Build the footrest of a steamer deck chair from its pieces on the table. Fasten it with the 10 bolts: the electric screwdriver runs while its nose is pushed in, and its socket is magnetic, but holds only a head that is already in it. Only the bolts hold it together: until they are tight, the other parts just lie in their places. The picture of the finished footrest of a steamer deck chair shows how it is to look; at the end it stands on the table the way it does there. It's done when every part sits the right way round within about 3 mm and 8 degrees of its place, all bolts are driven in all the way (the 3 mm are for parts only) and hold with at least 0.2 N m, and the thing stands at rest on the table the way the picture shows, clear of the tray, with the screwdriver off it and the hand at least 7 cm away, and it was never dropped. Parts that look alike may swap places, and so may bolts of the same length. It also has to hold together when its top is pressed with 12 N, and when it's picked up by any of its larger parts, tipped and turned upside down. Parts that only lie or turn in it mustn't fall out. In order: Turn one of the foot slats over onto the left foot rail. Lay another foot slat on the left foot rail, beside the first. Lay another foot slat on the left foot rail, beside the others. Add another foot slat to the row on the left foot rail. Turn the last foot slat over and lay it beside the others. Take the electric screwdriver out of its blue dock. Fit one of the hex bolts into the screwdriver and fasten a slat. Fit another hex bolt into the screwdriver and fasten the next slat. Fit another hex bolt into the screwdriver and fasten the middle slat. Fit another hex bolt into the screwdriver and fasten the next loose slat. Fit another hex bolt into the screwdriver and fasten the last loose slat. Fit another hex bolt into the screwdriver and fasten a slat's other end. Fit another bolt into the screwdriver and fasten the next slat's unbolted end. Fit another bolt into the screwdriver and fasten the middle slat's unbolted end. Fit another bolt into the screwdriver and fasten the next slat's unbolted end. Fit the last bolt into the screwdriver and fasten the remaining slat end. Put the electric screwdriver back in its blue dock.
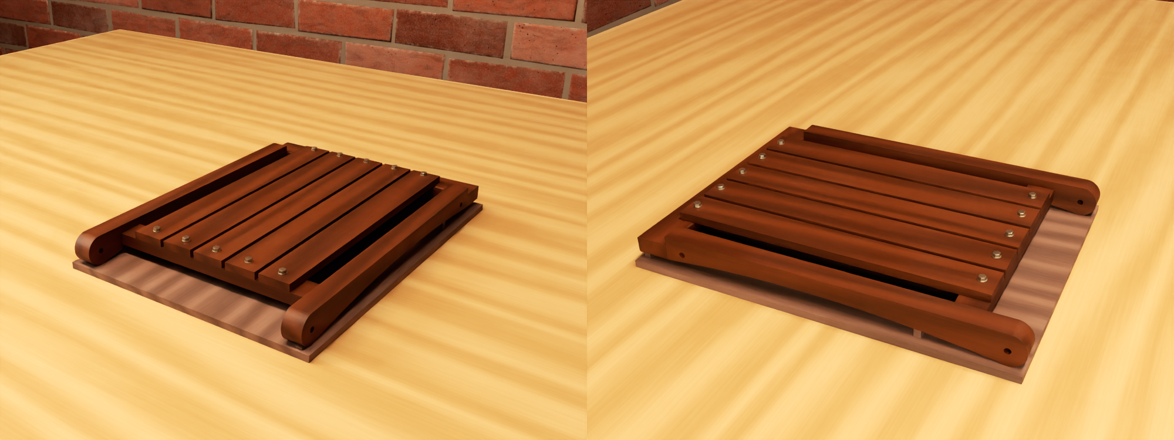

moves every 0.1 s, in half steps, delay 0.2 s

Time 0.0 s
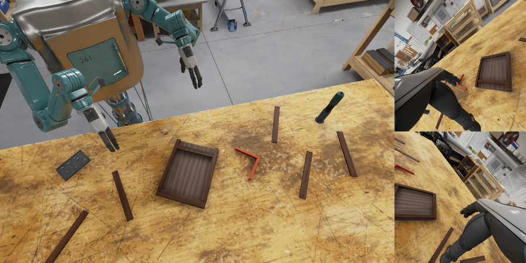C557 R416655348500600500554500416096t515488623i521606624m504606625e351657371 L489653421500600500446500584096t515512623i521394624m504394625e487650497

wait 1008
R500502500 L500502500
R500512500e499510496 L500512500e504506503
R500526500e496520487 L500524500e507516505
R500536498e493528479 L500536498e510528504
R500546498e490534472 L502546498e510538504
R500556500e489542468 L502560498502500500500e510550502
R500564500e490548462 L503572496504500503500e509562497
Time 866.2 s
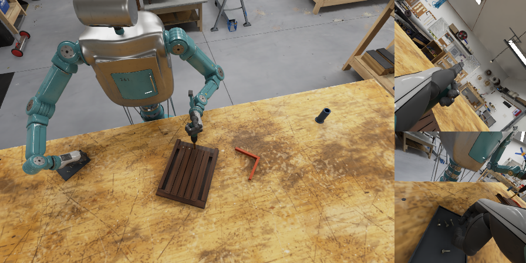C557 R343737360492599511580499560002t518534606i518560608m506544574e311680404 L481674362428489432431506572000t565405580i522468567m505472564e520700478

L500506500
L500506500
L500506500
hold
L500506498
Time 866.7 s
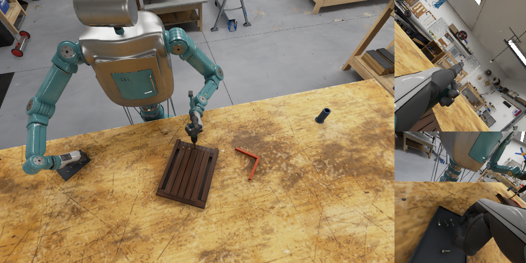C557 R342737360492599511580499560002t518534606i518560608m506544574e311680404 L481675362428489432431507572000t565405580i522468567m505472564e520700479

hold
hold
hold
hold
hold
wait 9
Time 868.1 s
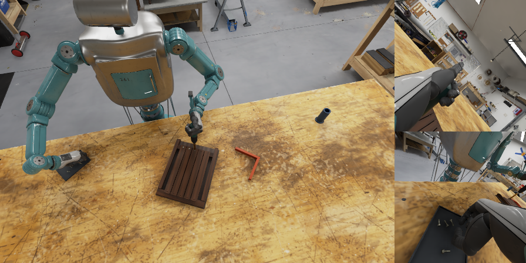C557 R342737360492599511580499560002t518534606i518560608m506544574e311680404 L481676362427490432431507572000t565405580i522468567m505472565e520700478

L500502500
L500498500
L500494500
L500490500
L500488500
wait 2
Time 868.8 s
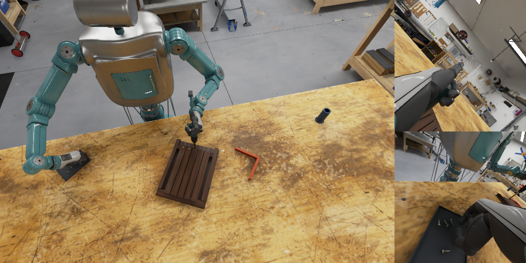C557 R343737360492599511580499560002t518534606i518560608m506544574e311680404 L481674362428489432431506572000t565405580i522468567m505472564e520700478

hold
hold
hold
hold
hold
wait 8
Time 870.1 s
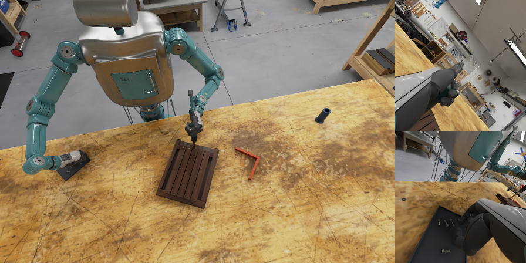C557 R343737360492599511580499560002t518534606i518560608m506544574e311680404 L481674362428489432431506572000t565405580i522468567m505472564e520700478

hold
hold
hold
hold
hold
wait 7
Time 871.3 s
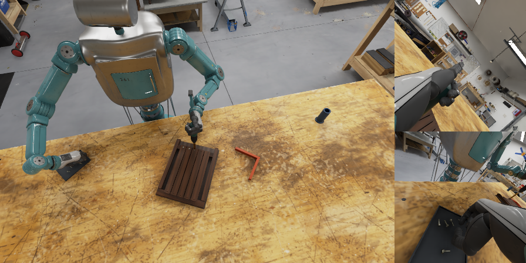C557 R343737360492599511580499560002t518534606i518560608m506544574e311680404 L481674362428489432431506572000t565405580i522468567m505472564e520700478

hold
hold
hold
hold
hold
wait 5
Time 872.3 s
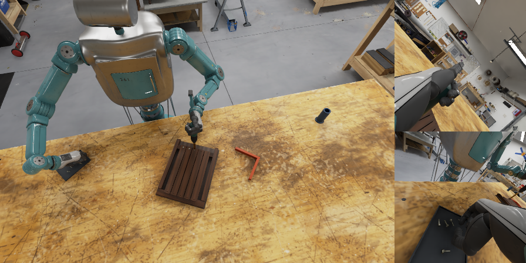C557 R343737360492599511580499560002t518534606i518560608m506544574e311680404 L481674362428489432431506572000t565405580i522468567m505472564e520700478

hold
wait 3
L500500502
hold
L502500500
hold
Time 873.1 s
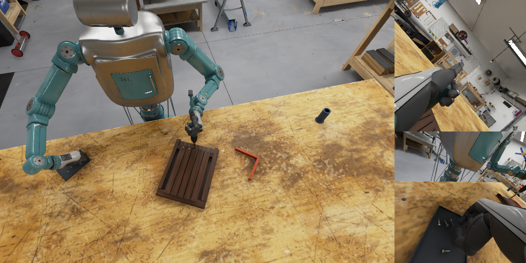C557 R343737360492599511580499560002t518534606i518560608m506544574e311680404 L481674362428489432431506572000t565405580i522468567m505472564e520700478

L500502500
hold
L500504500
L500506500
L500506500
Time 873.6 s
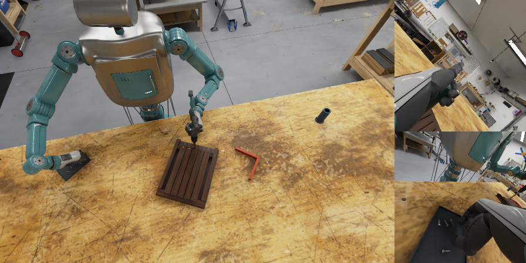C557 R342737360492599511580499560002t518534606i518560608m506544574e311680404 L481675362428489432431506572000t565405580i522468567m505472564e520700478

L500504500
hold
hold
hold
hold
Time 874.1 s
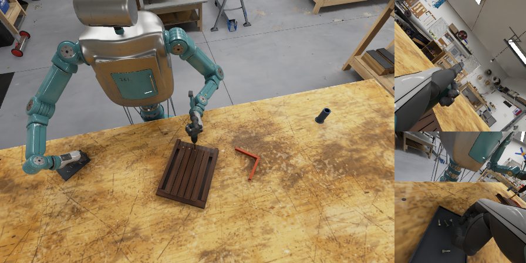C557 R342737360492599511580499560002t518534606i518560608m506544574e311680404 L481676362428490432431506572000t565405580i522468567m505472565e520700478

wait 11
L500500500
L500496500
L500494500
L500490500
L500488500
hold
hold
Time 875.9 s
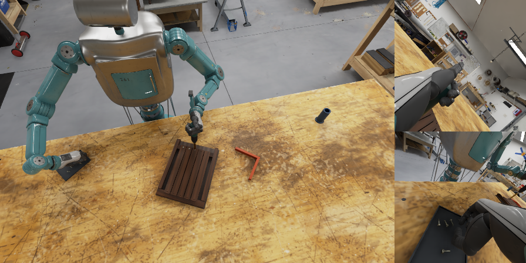C557 R343737360492599511580499560002t518534606i518560608m506544574e311680404 L481674362428489432431506572000t565405580i522468567m505472564e520700478

hold
hold
hold
hold
hold
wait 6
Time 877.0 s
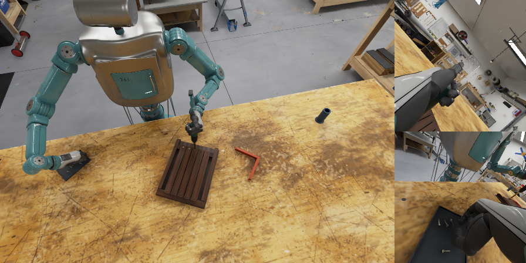C557 R343737360492599511580499560002t518534606i518560608m506544574e311680404 L481674362428489432431506572000t565405580i522468567m505472564e520700478

hold
hold
hold
hold
hold
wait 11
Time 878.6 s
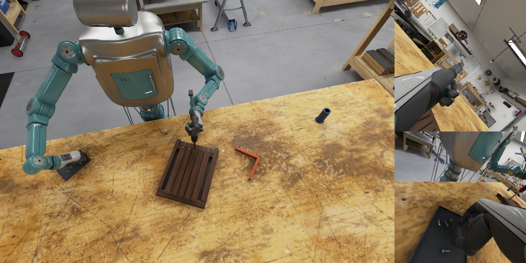C557 R343737360492599511580499560002t518534606i518560608m506544574e311680404 L481674362428489432431506572000t565405580i522468567m505472564e520700478

hold
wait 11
L500500502
L500502502
L500502500
L500502500
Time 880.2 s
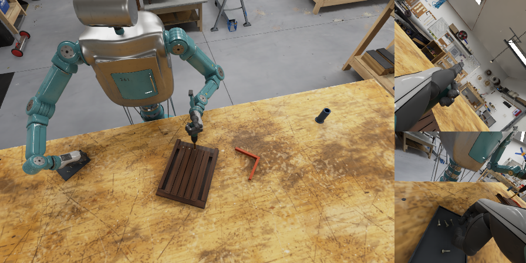C557 R343737360492599511580499560002t518534606i518560608m506544574e311680404 L481674362428489432431506572000t565405580i522468567m505472564e520700478

L500504500
L500504500
L500506500
L500506502
L500508502
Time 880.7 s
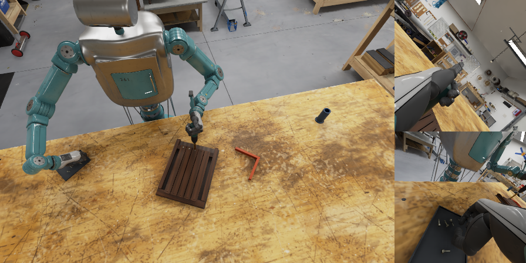C557 R343737360492599511580499560002t518534606i518560608m506544574e311680404 L481675362428489432431506572000t565405580i522468567m505472564e519701479

L500508500
L500508498
L500500500
L500498500
hold
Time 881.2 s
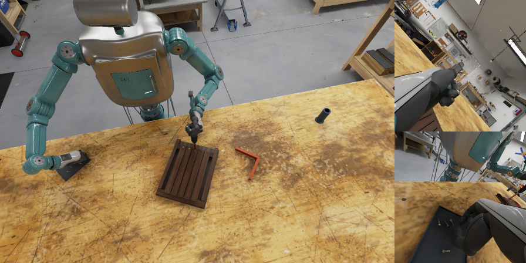C557 R342737360492599511580499560002t518534606i518560608m506544574e311680404 L481676362427490432431507572000t565405580i522468567m505472565e520700479

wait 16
L500498500
L500496500
L500494500
hold
hold
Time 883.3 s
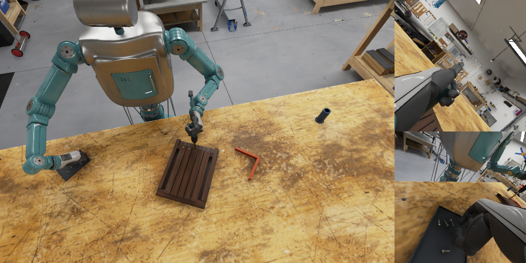C557 R343737360492599511580499560002t518534606i518560608m506544574e311680404 L481675362428489432431506572000t565405580i522468567m505472564e520700479

hold
hold
hold
L500498500
hold
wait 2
